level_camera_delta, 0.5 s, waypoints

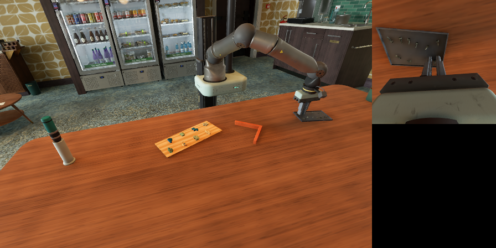R 571 501 854, -1 100 8, -99 0 -13, 10. Base. Camera 522, -4 53 85, 100 8 0

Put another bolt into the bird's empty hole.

R499507500500500500501 B500499500
